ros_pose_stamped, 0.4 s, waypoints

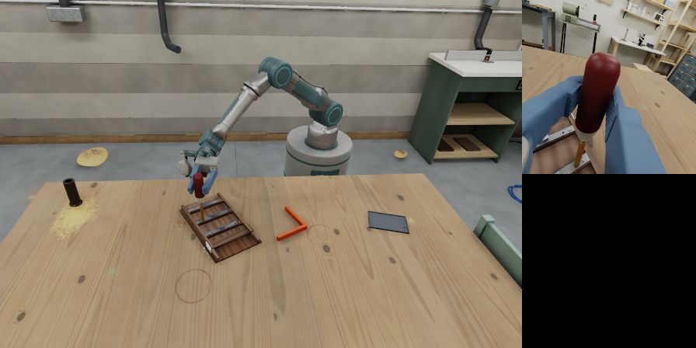R 567 -623 947, 94 -27 -20, -27 -96 -1, 32. Base. Camera 1516 -536 1654, -82 13 -56, 13 99 3
pose: {position: {x: 0.5665, y: -0.6230, z: 0.9471}, orientation: {x: 0.766, y: -0.110, z: 0.628, w: 0.084}}
gripper: {position: 0.0324}
base: {forward: 0.0000, left: 0.0000, turn_left: 0.000}

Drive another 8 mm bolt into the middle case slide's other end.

pose: {position: {x: 0.5877, y: -0.6278, z: 0.9423}, orientation: {x: 0.809, y: -0.116, z: 0.571, w: 0.079}}
gripper: {position: 0.0234}
